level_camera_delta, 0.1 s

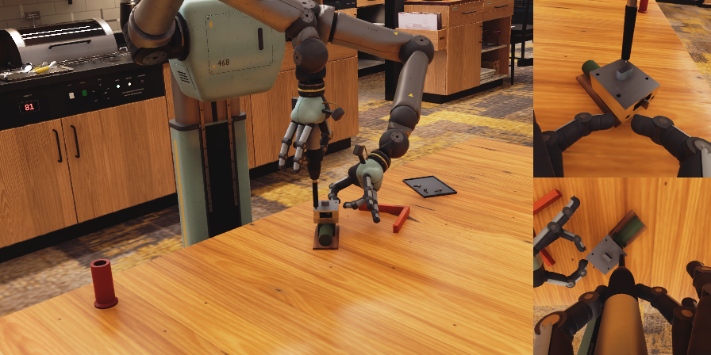R 79 461 1504, -2 100 3, -72 1 -69, 24, tips 0 -22 144, 23 77 145, 0 20 146, -23 77 145. L 143 606 1555, -67 47 -58, -65 0 76, 16, tips 0 18 129, 23 -101 131, 0 -16 131, -23 -101 131. Base. Camera 660, -2 32 95, 100 6 0

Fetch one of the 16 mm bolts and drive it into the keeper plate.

R498509501501500501486t500528487i500500500m500460477r500500500 L500500499500500500501t500500500i500498498m500500500r500498498 B500500500
